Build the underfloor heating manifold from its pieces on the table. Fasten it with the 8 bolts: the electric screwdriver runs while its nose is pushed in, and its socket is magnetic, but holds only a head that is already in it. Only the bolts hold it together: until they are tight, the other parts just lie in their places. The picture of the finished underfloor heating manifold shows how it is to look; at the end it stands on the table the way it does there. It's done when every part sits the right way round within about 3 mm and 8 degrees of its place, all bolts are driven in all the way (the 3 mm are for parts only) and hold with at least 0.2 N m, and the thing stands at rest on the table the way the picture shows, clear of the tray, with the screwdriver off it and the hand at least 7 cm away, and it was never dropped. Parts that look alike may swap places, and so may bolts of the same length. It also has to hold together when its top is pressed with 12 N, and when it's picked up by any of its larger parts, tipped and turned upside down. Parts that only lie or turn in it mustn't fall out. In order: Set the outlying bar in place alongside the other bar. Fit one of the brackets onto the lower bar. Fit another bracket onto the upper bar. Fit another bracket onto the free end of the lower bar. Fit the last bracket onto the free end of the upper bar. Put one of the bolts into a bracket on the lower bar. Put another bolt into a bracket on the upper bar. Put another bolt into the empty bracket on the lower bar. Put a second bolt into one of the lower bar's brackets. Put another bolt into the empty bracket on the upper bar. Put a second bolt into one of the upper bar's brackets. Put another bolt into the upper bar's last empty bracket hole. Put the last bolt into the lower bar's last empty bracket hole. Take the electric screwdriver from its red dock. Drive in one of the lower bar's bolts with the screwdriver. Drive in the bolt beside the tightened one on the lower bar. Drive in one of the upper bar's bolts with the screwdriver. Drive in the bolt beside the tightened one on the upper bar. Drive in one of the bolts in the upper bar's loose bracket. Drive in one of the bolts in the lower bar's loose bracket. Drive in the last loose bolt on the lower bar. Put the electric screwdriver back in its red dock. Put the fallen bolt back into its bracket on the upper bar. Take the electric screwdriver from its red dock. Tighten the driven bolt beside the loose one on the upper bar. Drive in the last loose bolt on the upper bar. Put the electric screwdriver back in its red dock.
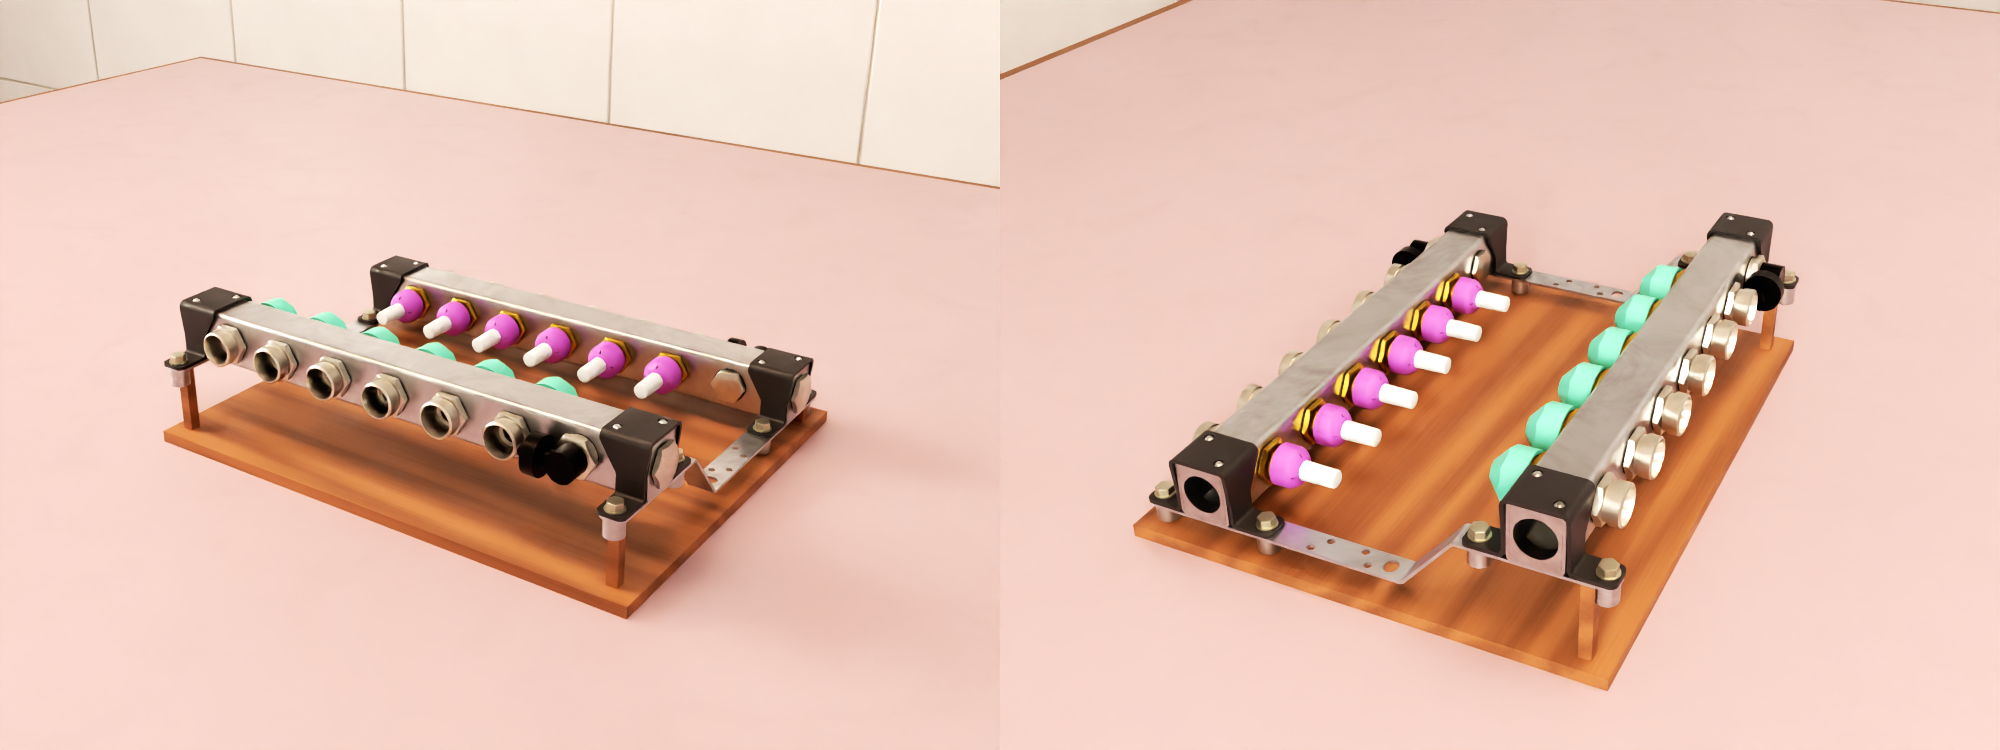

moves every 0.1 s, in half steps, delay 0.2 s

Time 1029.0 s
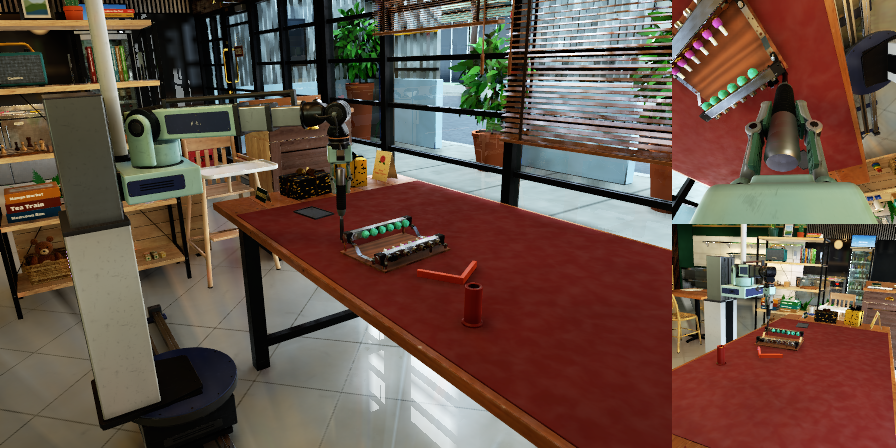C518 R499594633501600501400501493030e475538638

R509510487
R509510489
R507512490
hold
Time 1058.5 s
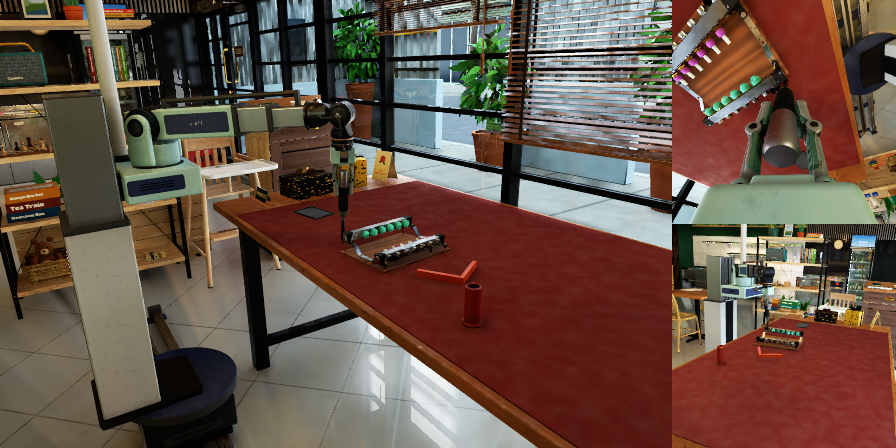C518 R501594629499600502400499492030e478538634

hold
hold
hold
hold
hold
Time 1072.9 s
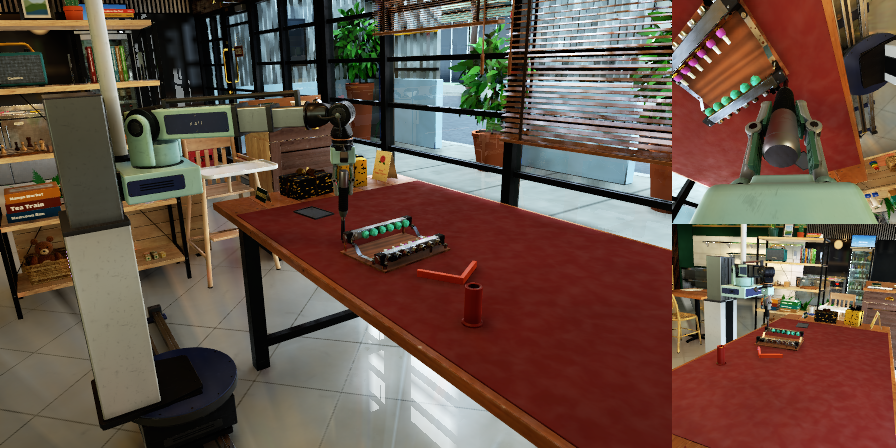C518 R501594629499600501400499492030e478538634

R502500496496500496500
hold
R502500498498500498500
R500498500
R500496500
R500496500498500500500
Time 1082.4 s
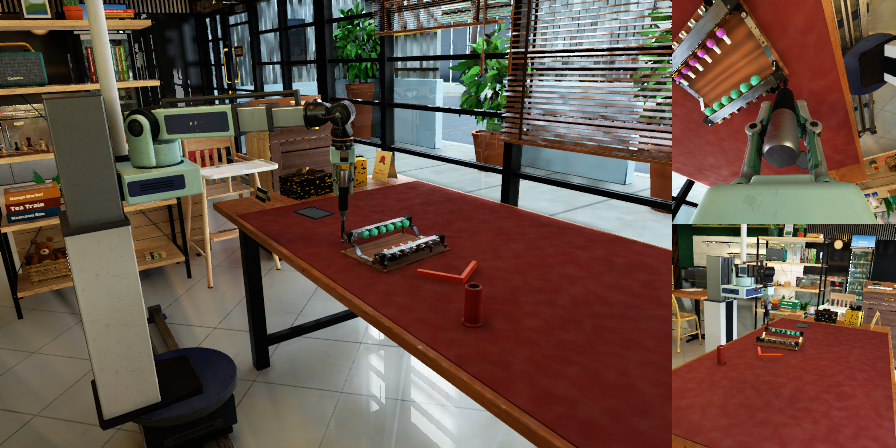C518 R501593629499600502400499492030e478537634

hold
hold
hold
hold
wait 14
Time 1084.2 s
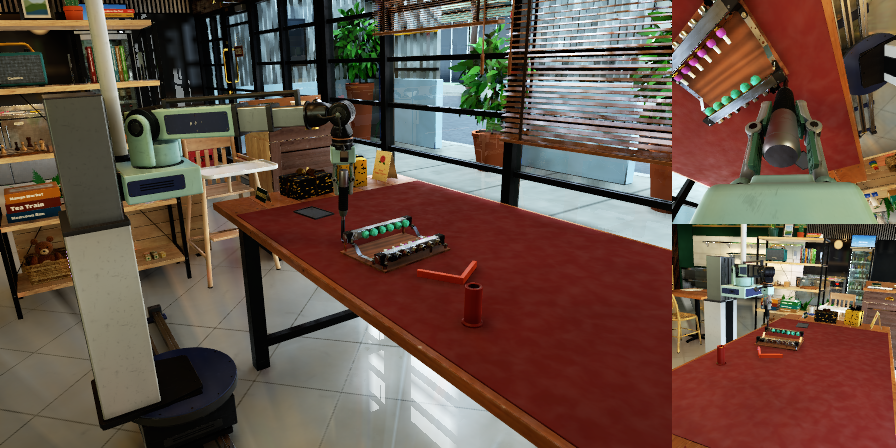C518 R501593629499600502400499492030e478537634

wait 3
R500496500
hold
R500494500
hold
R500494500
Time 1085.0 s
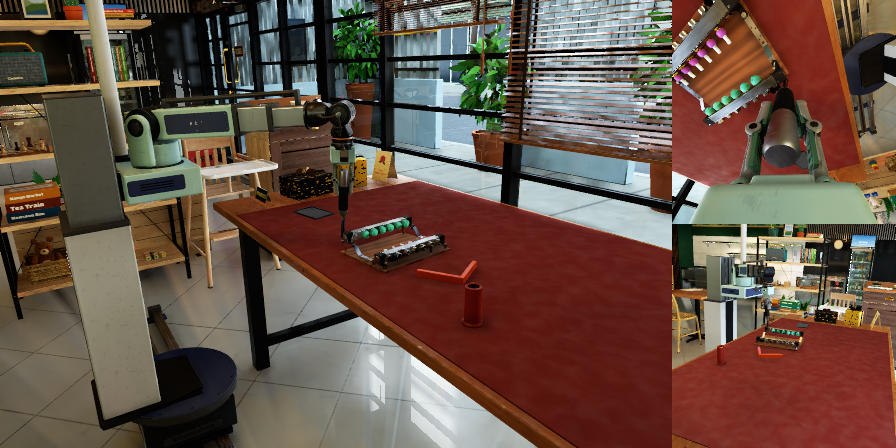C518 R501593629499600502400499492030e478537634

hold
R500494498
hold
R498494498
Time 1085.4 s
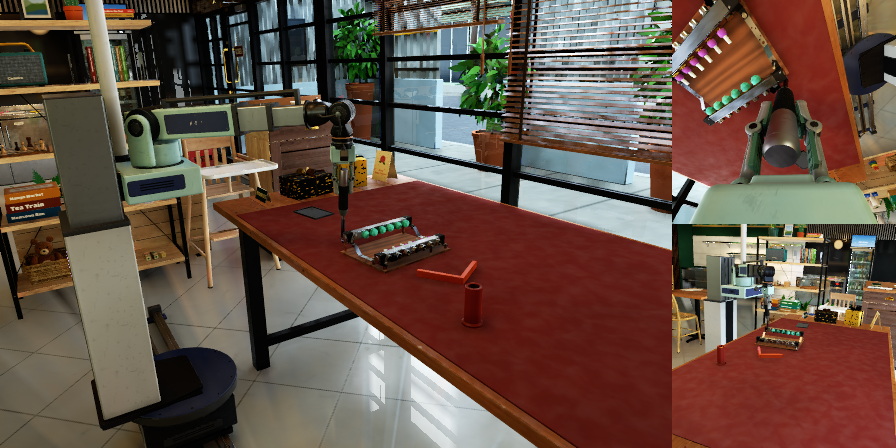C518 R501593629499600501400499492030e478537634

hold
R500494500
hold
R500496500
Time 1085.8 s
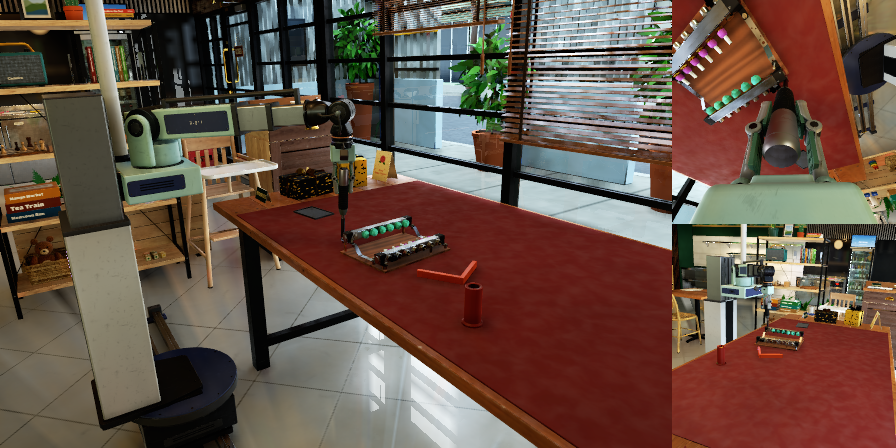C518 R501592629499600502400499492030e478536633

hold
hold
hold
hold
hold
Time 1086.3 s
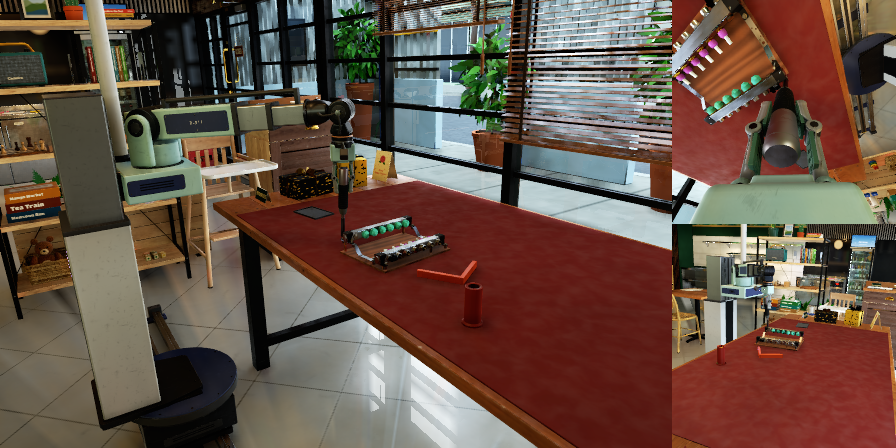C518 R501592629499600502400499492030e478536633

hold
hold
hold
hold
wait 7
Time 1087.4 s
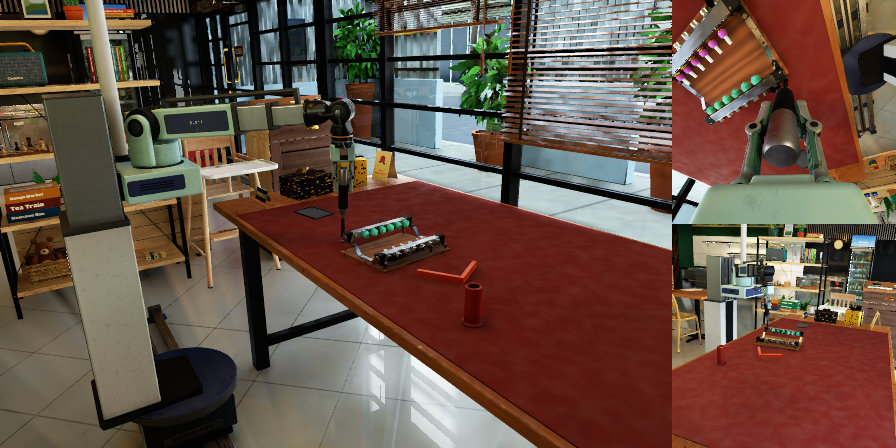C518 R501592629499600502400499492030e478536633

hold
hold
hold
hold
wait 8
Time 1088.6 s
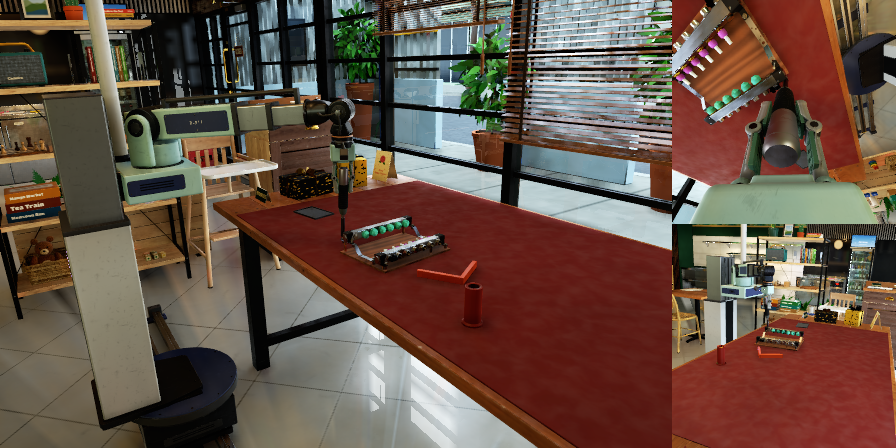C518 R501592629499600502400499492030e478536633

hold
hold
hold
hold
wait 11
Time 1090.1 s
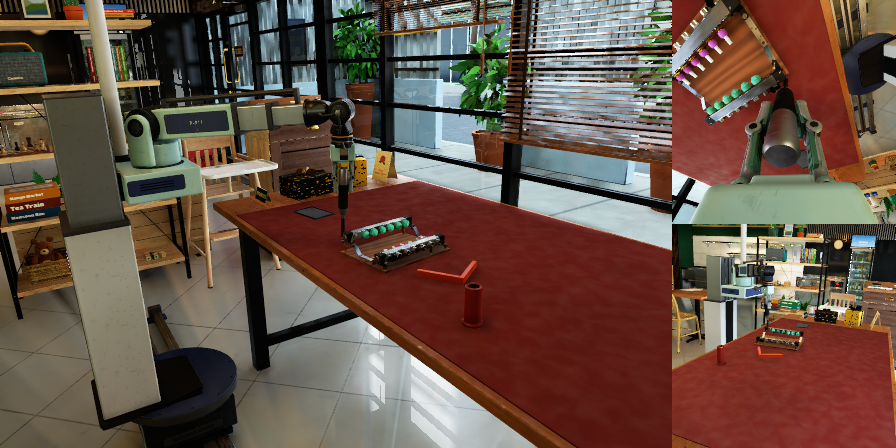C518 R501592629499600502400499492030e478536633

hold
hold
hold
hold
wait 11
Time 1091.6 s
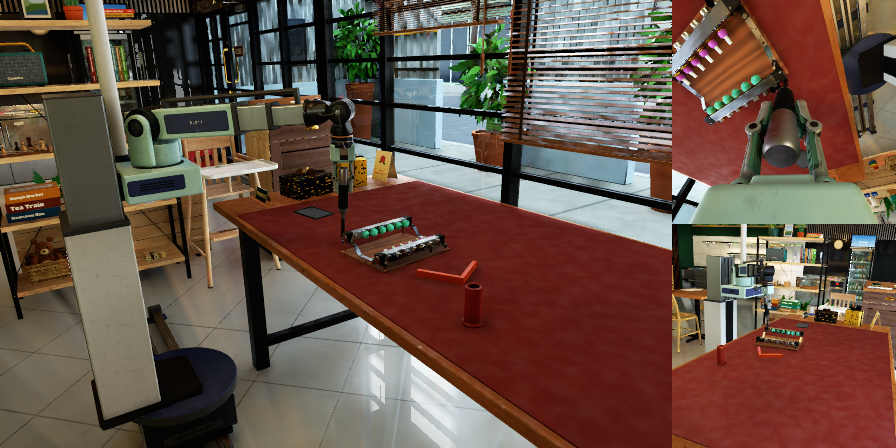C518 R501592629499600502400499492030e478536633

hold
hold
hold
hold
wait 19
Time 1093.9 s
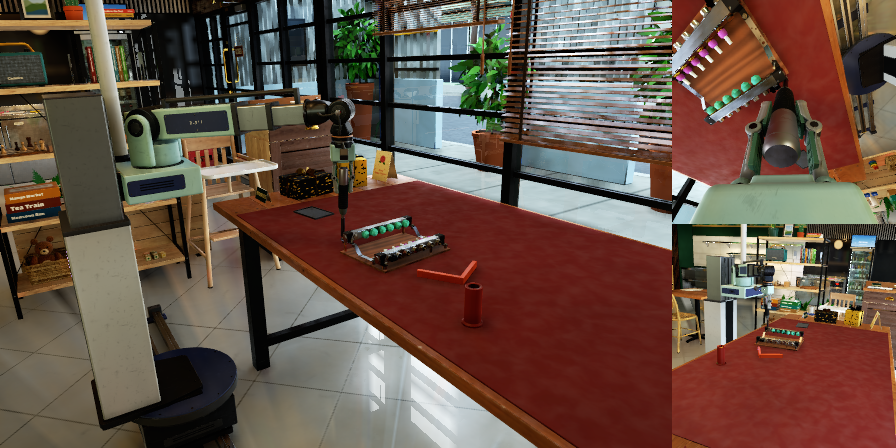C518 R501592629499600502400499492030e478536633

hold
hold
hold
hold
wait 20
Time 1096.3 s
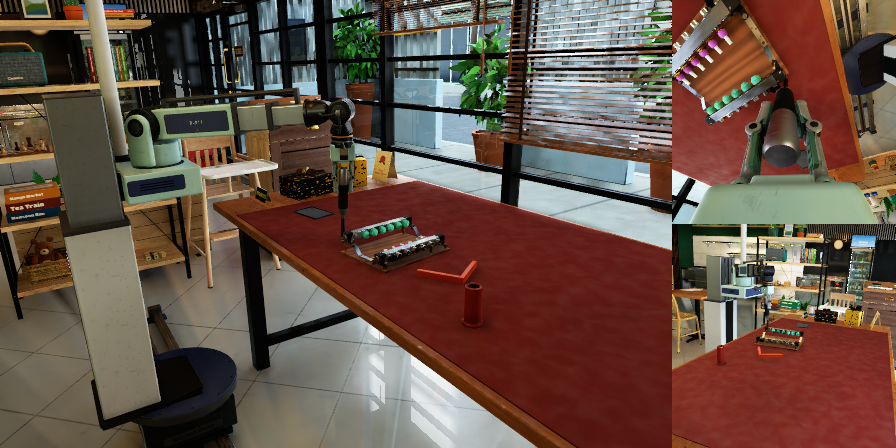C518 R501592629499600502400499492030e478536633

R500496500
hold
R500494500
R500494500
R500494498
R500494498
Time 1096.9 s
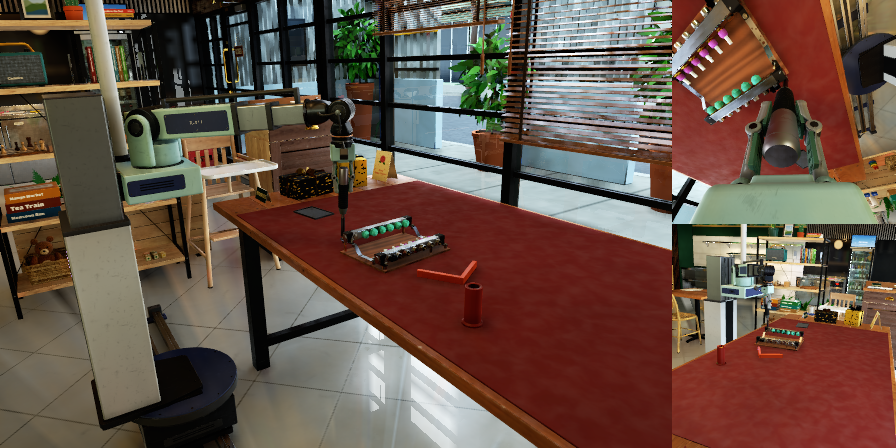C518 R501592629499600502400499492030e478536633

R500494498
R500492500
hold
R498494500
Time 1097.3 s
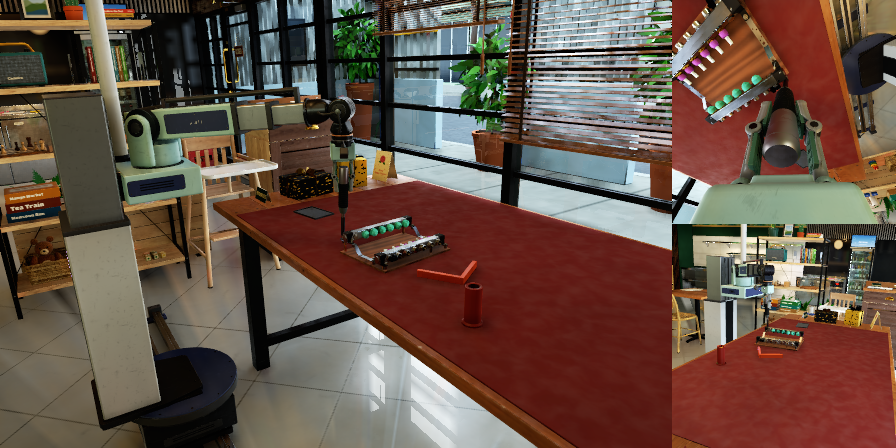C518 R501591628499600502400499492030e478535633

hold
hold
hold
hold
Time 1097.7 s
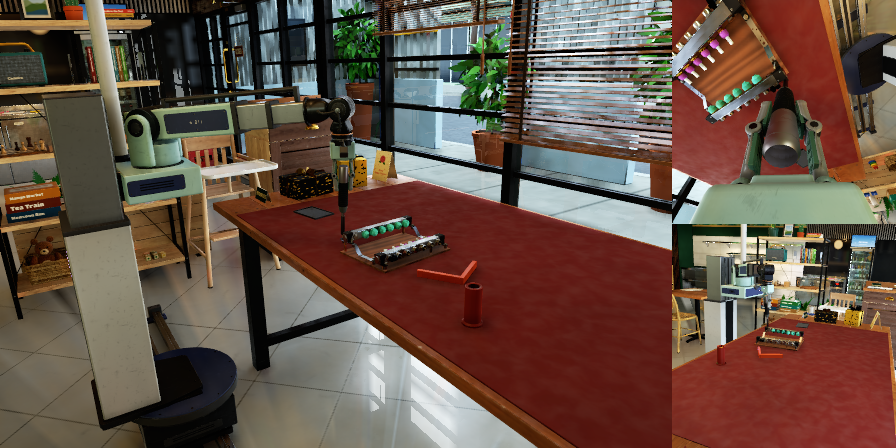C518 R501590628499600502400499492030e478535633

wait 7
R500498502500504500500
R500498502498508500500
R500496504498516502500
R500496504496524502500
R498494506494532504500
R497494508494538504500
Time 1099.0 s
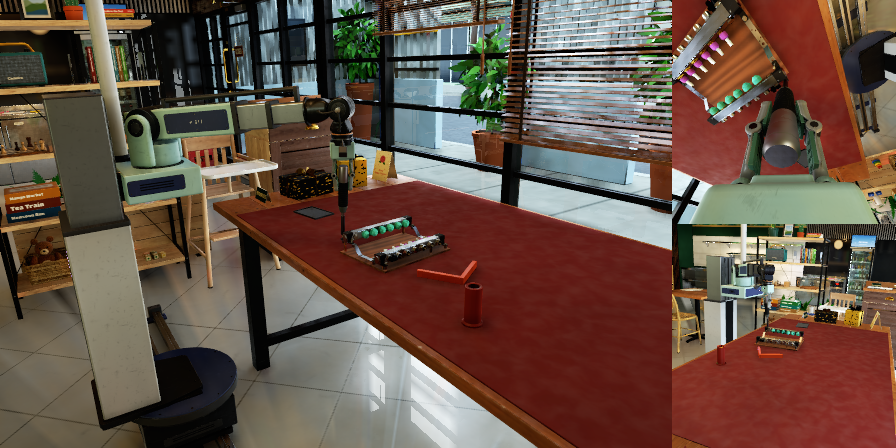C518 R501590629499600501400499498030e478535634

R497494510492542503500
R497496512492546503500
R497496510492546501500
R499496510494546502500
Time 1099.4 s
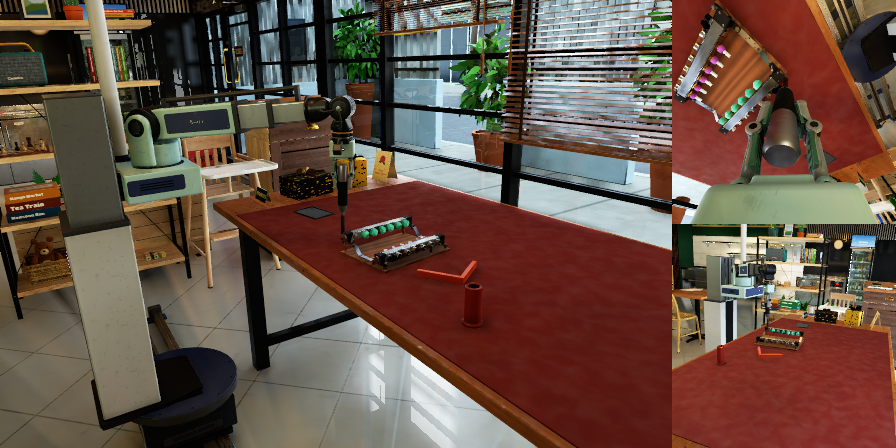C518 R500589630497600498401497515030e478534636

R497498508494546502500
R497498508494546502500
R497498510492546501500
R497498510492546501500
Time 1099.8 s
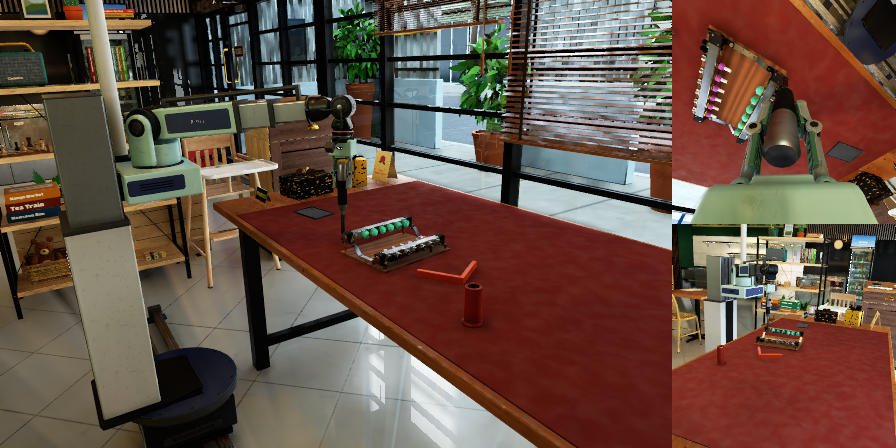C518 R500589631496600495408498540030e479534639

R497498512494546500500
R497500512494546500500
R497500510494544500500
R497500508494540500500
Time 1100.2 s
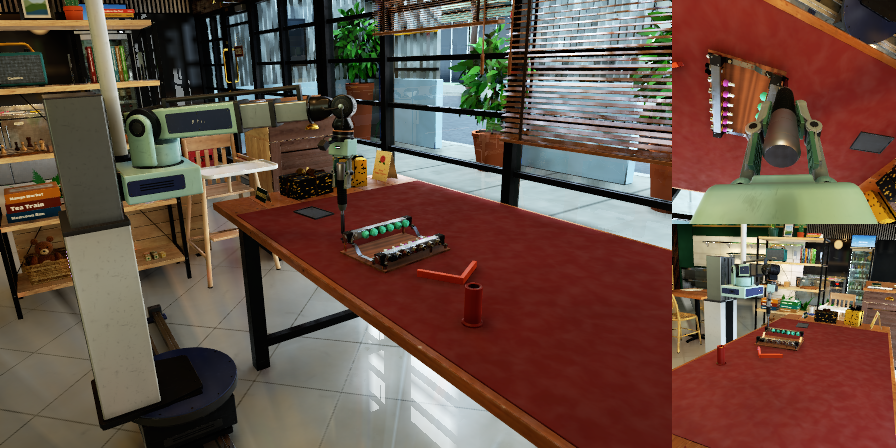C518 R500589633494599492423500564030e479534642

R500500506496530500500
R500500504498522500500
hold
R500498502
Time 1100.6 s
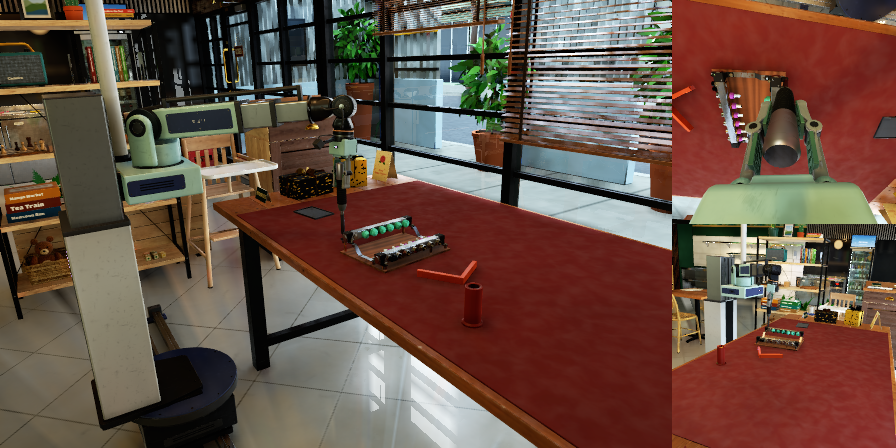C518 R499590634492599491437502577030e479534643

hold
hold
hold
hold
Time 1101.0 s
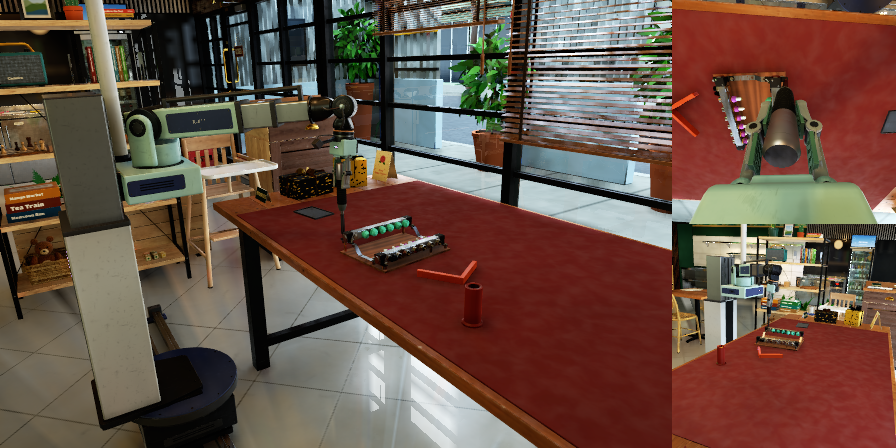C518 R499590634492599491441502581030e480535643

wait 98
R500498498
R502498496
hold
R504498496
hold
R502498496
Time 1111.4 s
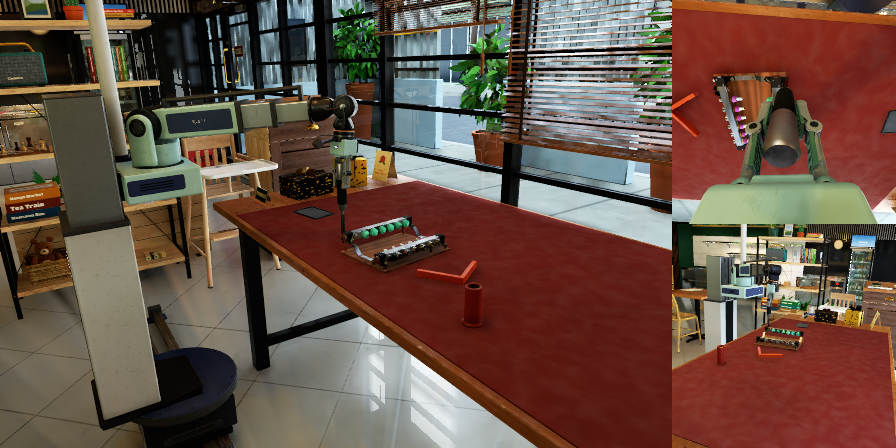C518 R500590634492599491441502581030e480535643

R502498496
hold
hold
R500498498
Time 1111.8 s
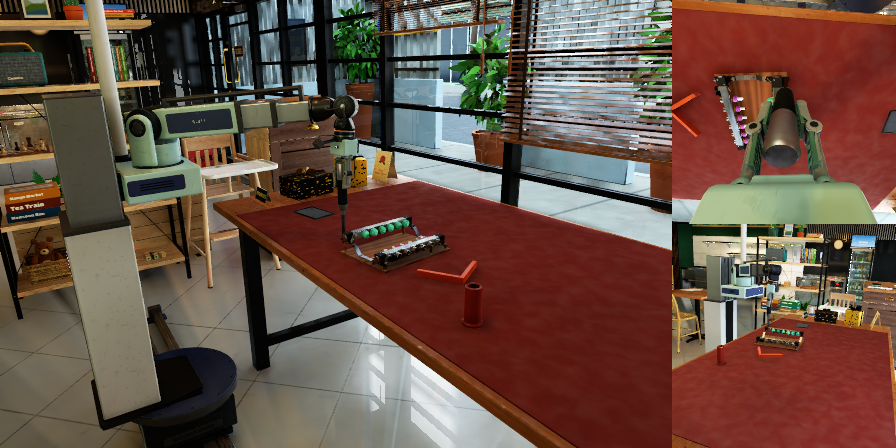C518 R500590633492599491441502581030e480535642

R500498496
R502498496
R502498496
R502498496
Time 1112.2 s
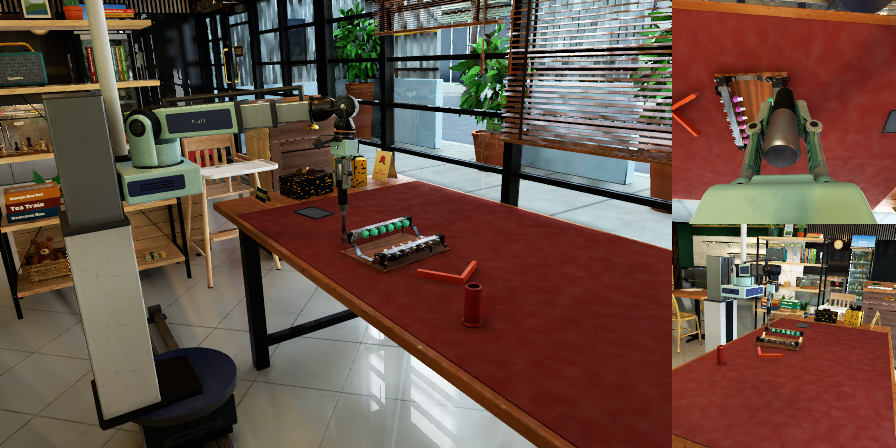C518 R500590633492599491441502581030e481535642

R502498496
R502498496
hold
hold
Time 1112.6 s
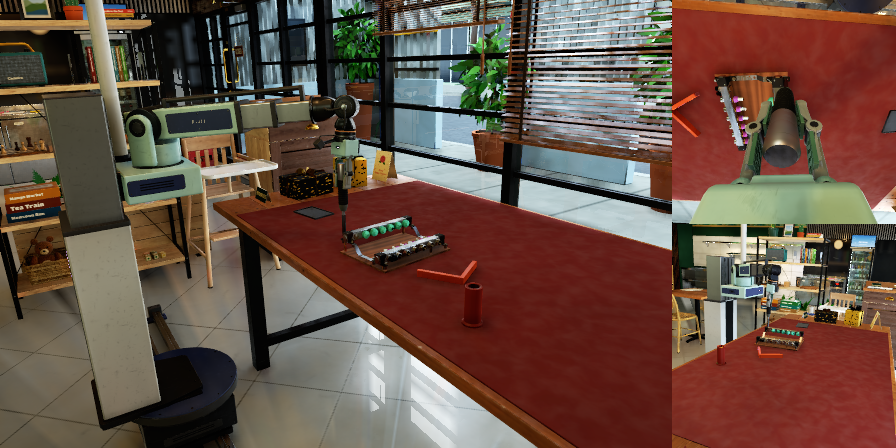C518 R500590633491599492441502581030e481534642

hold
hold
hold
hold
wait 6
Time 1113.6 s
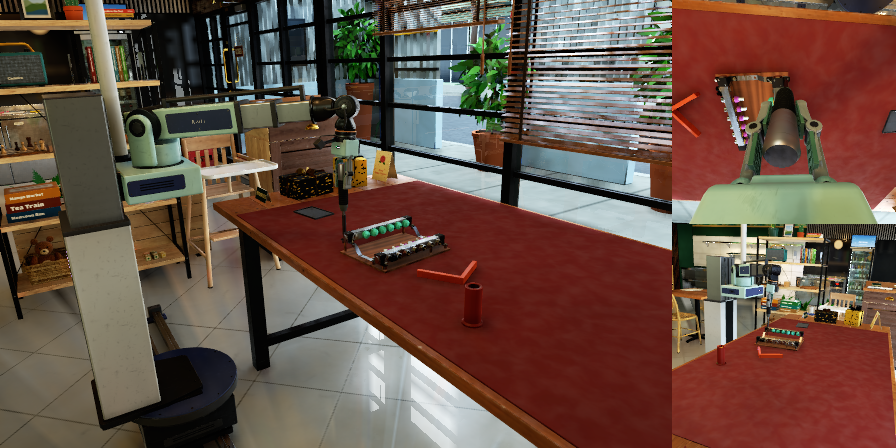C518 R501590632491599492441502581030e481534641

hold
hold
hold
hold
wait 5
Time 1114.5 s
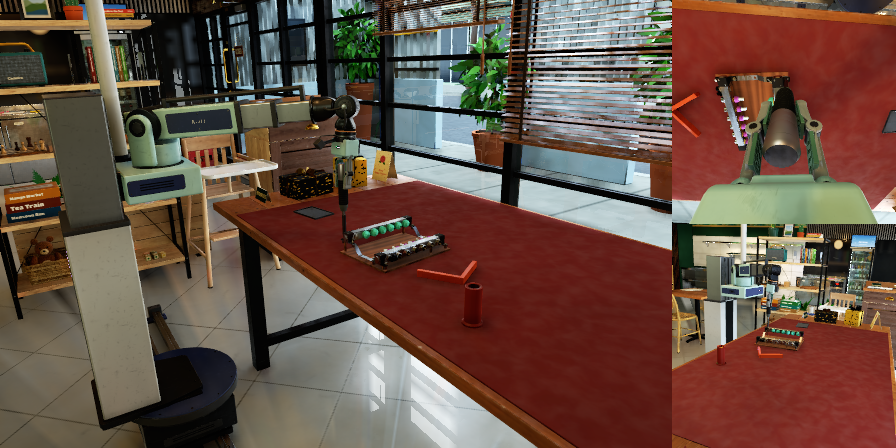C518 R501590632491599492441502581030e481534641

hold
hold
hold
hold
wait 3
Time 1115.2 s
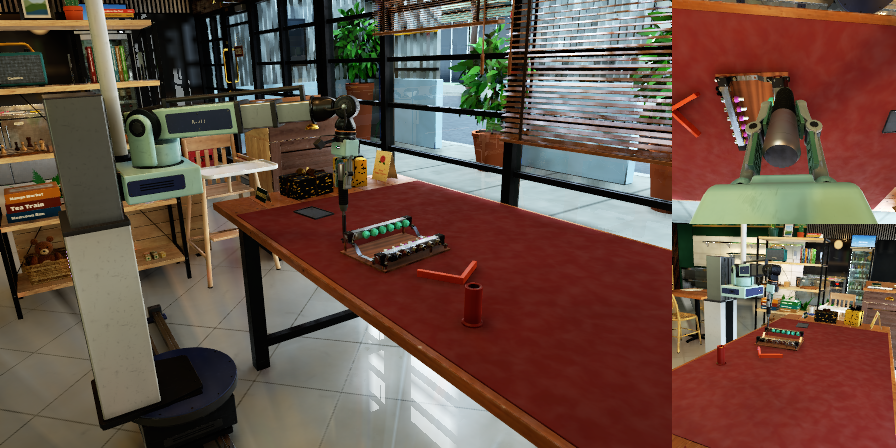C518 R501590632491599492441502581030e481534641

hold
hold
hold
hold
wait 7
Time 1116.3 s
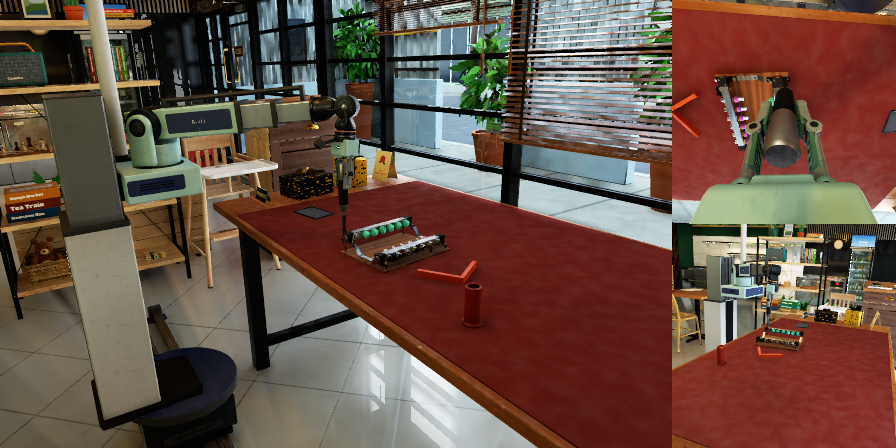C518 R501590632491599492441502581030e481534641

hold
hold
hold
hold
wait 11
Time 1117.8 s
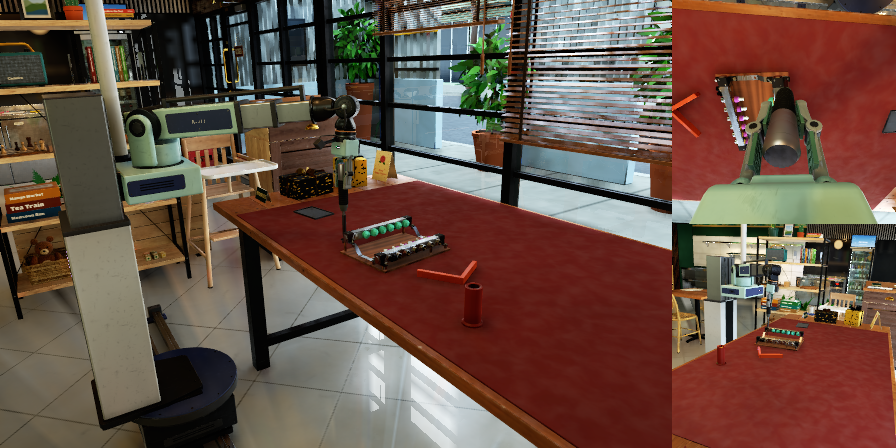C518 R501590632491599492441502581030e481534641

hold
hold
hold
hold
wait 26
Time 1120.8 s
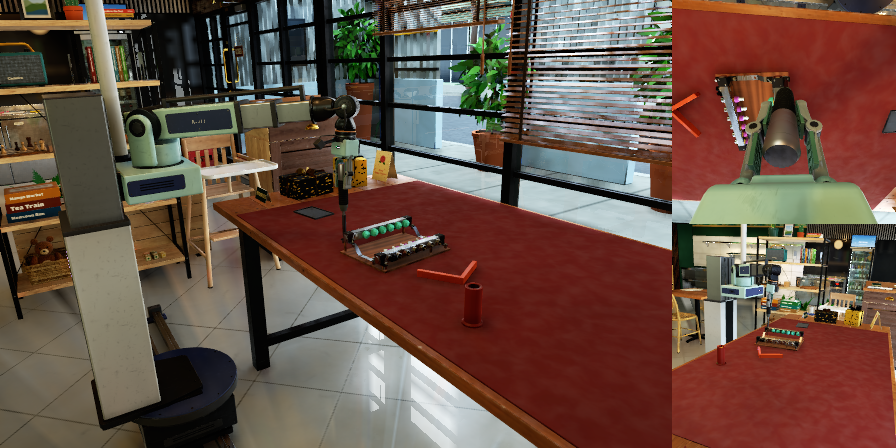C518 R501590632491599492441502581030e481534641

hold
hold
hold
hold
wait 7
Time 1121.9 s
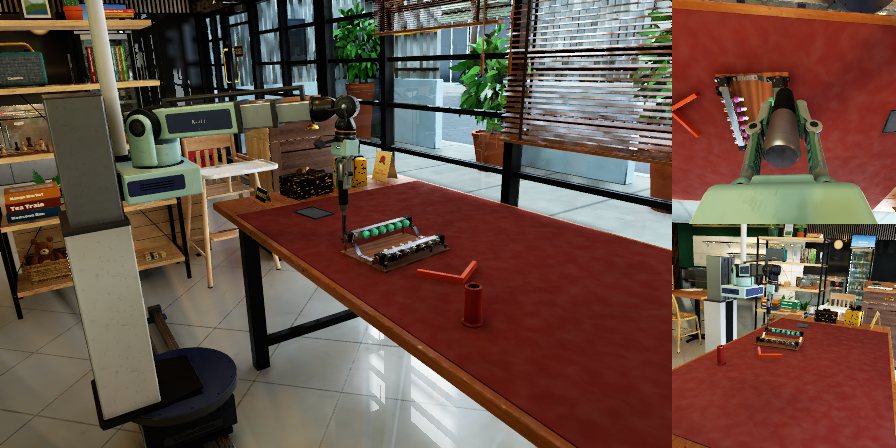C518 R501590632491599492441502581030e481534641

hold
hold
hold
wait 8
R502498498
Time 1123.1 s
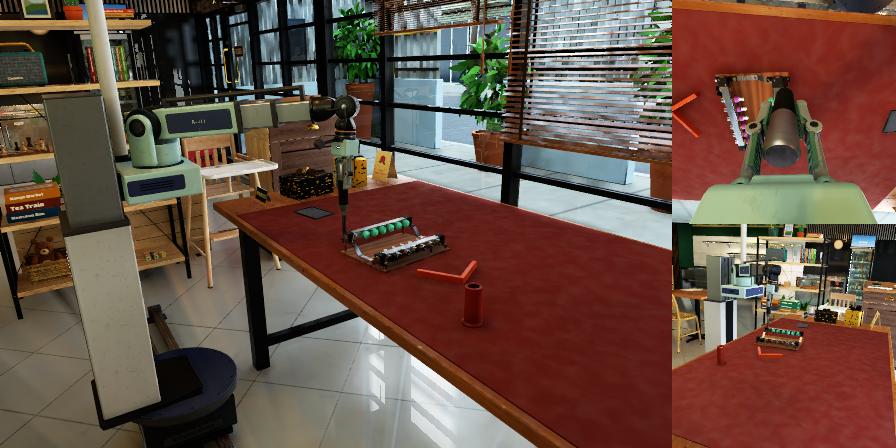C518 R501590632491599492441502581030e481534641

hold
R502498496
R502498496498500498500
hold
hold
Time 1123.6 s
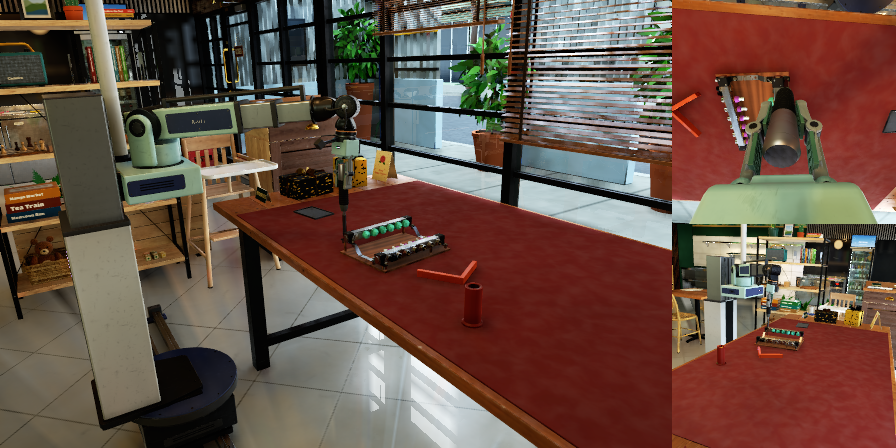C518 R501590632491599492441502581030e482534641

hold
R502498498
hold
hold
hold
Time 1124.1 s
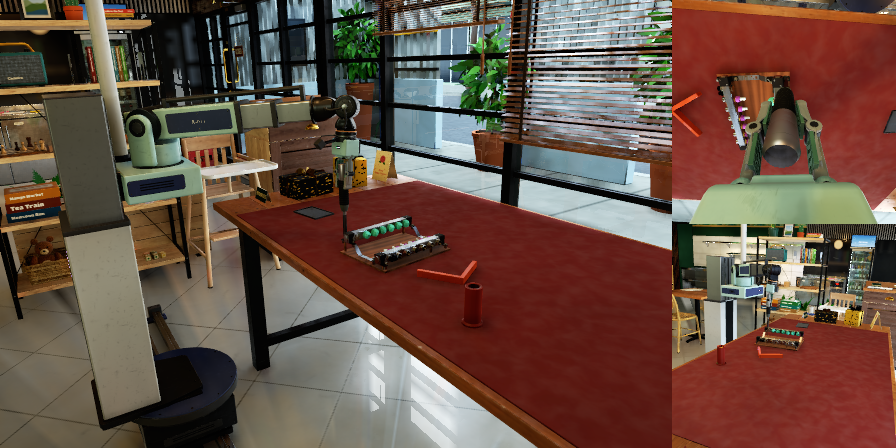C518 R501590632492599491441502581030e482534641

hold
hold
hold
hold
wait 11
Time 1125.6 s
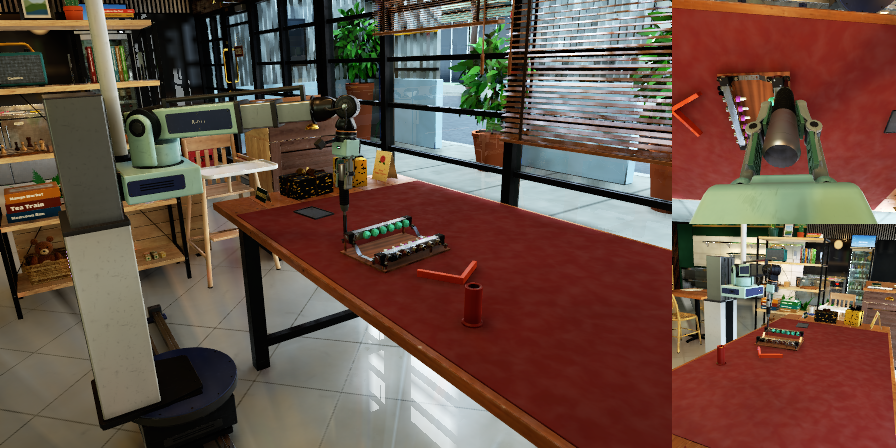C518 R501590632492599491441502581030e482534641

hold
hold
hold
hold
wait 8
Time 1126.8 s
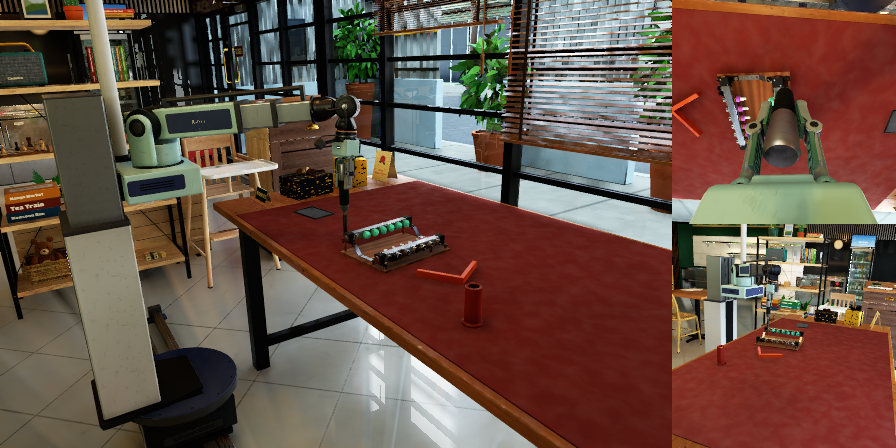C518 R501590632492599491441502581030e482534641

hold
hold
hold
hold
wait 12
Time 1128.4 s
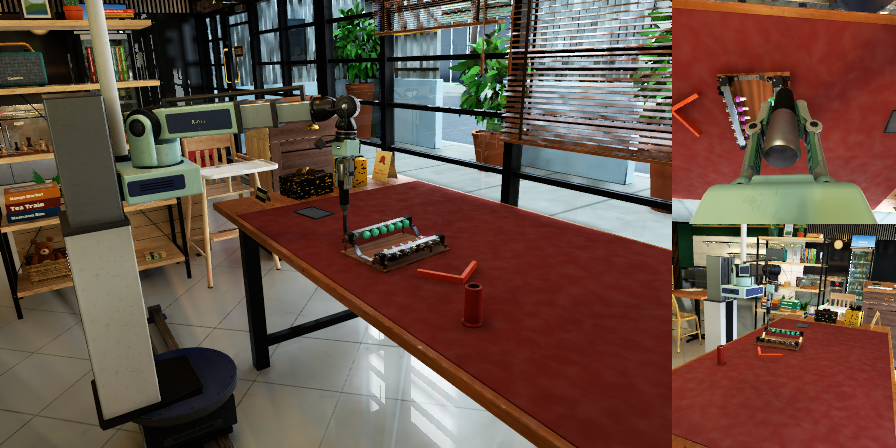C518 R501590632492599491441502581030e482534641

hold
hold
hold
hold
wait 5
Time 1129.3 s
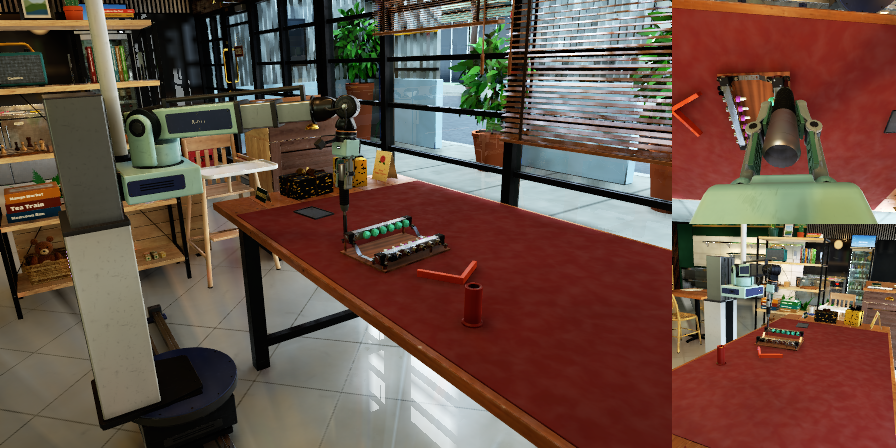C518 R501590632492599491441502581030e482534641

hold
hold
hold
hold
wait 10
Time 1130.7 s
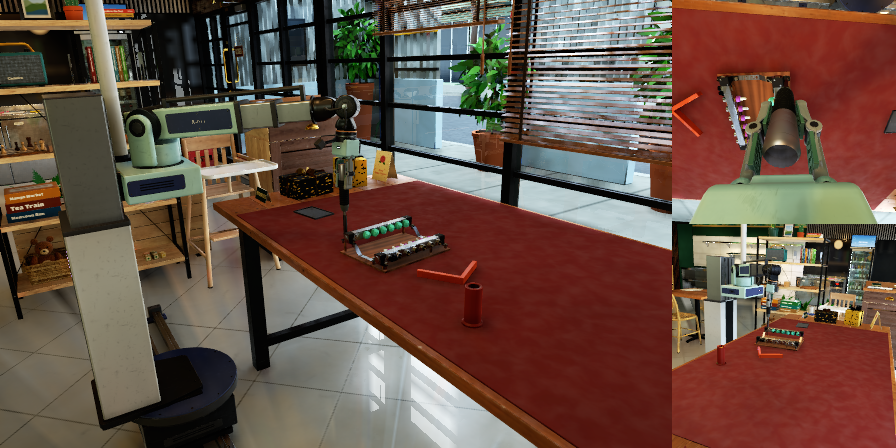C518 R501590632492599491441502581030e482534641

hold
hold
hold
hold
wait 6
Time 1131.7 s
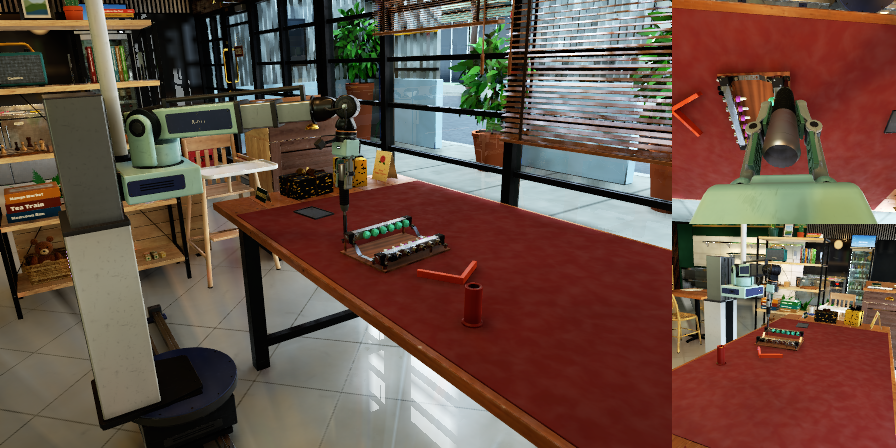C518 R501590632492599491441502581030e482534641

hold
hold
hold
hold
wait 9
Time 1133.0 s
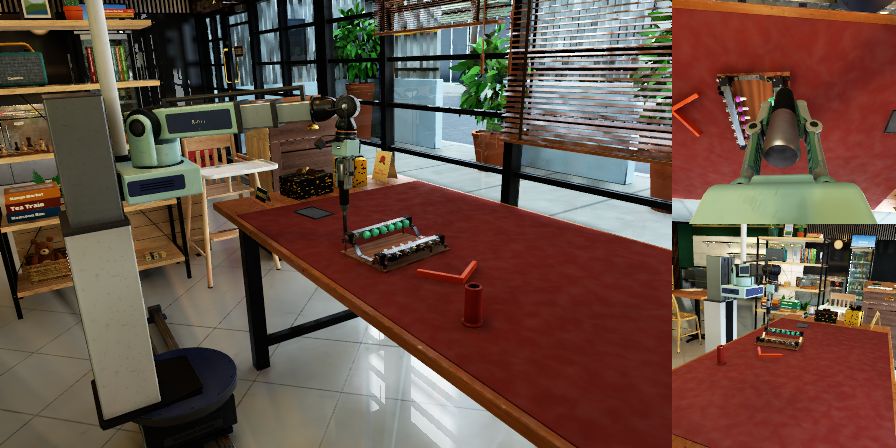C518 R501590632492599491441502581030e482534641

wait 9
R498498500
R498498502
R496498502
R494498504
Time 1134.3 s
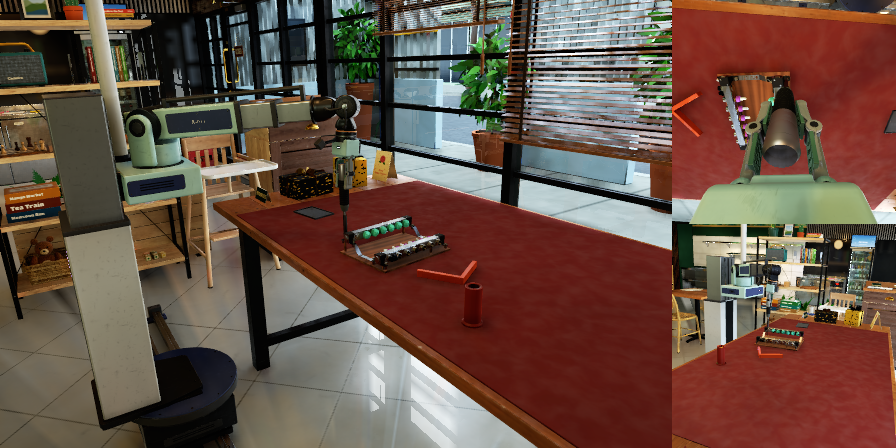C518 R501590632492599491441502581030e482534641

R492500503
hold
R494500502
R496500502
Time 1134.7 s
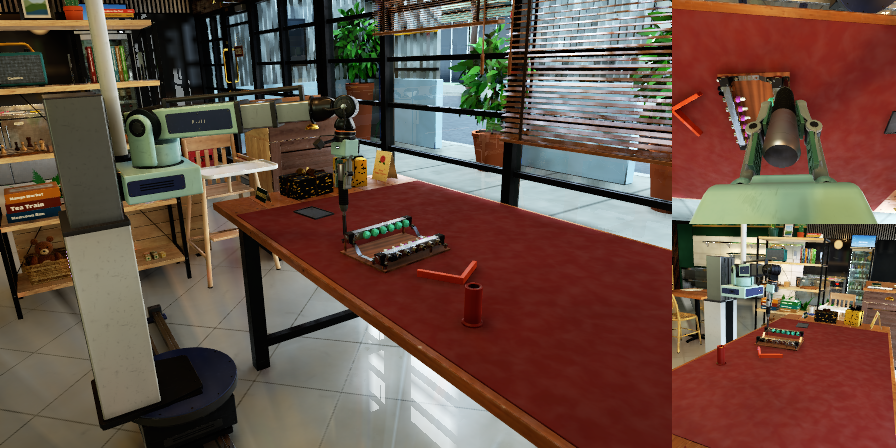C518 R500590632492599491441503581030e481534641

R496500502
hold
hold
hold
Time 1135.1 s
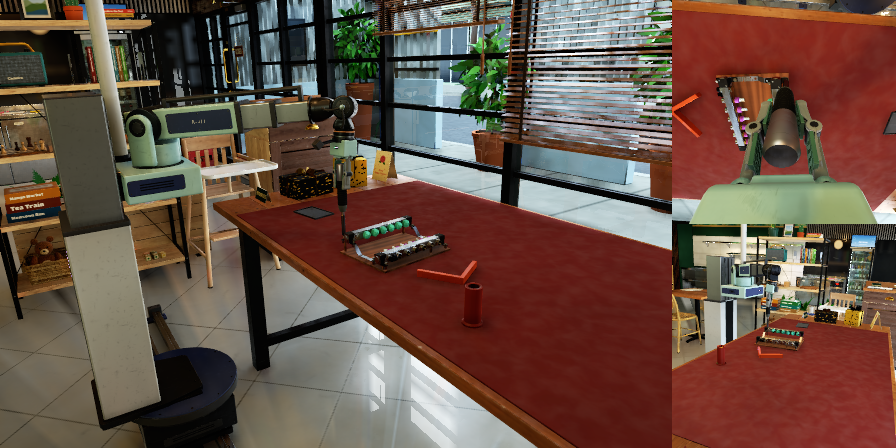C518 R500590632492599491441503581030e480535642

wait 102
R498498498502500500500
hold
hold
hold
hold
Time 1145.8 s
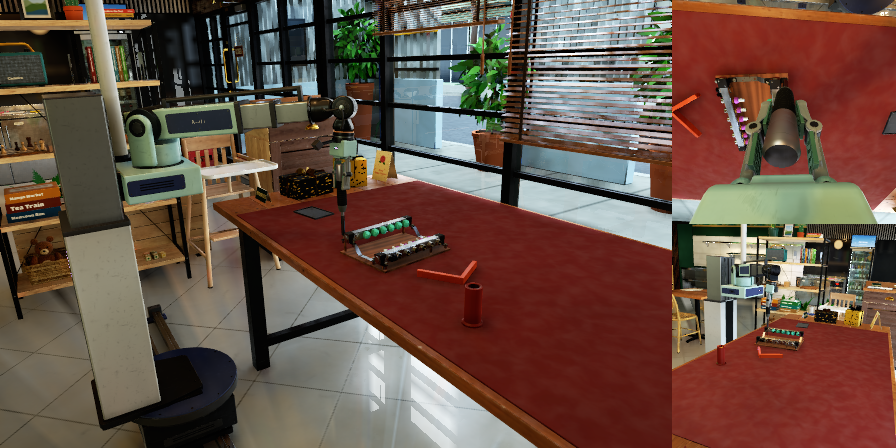C518 R499590632492599492441502581030e480535641

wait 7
R500502500
R500504500
R500506500
R500506500
hold
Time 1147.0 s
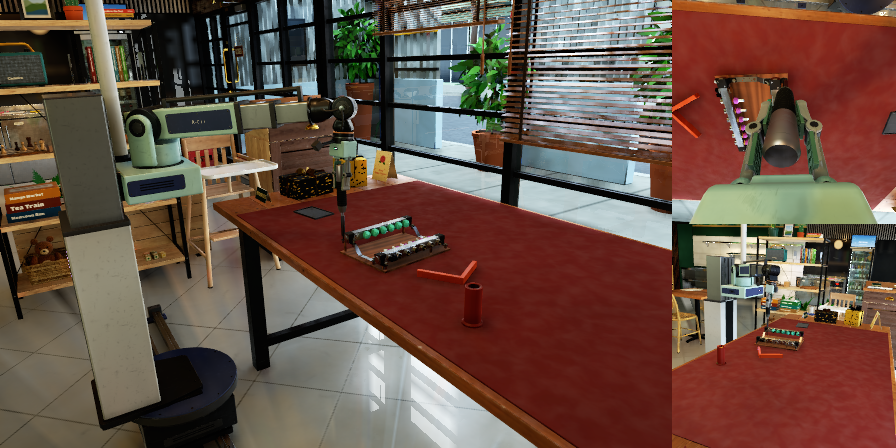C518 R499591632492599492441502581030e480535641

R500504500
R500504500
R500504500
R500504500
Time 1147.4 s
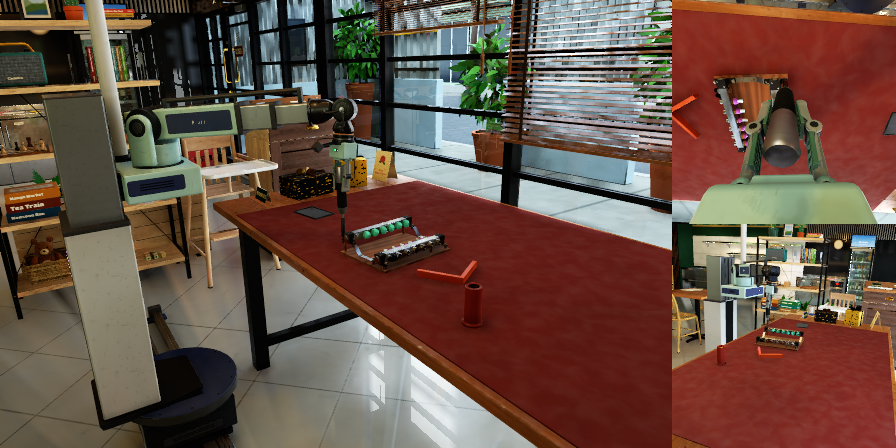C518 R499592632492599492441502581030e480536641

hold
R500502500
hold
hold
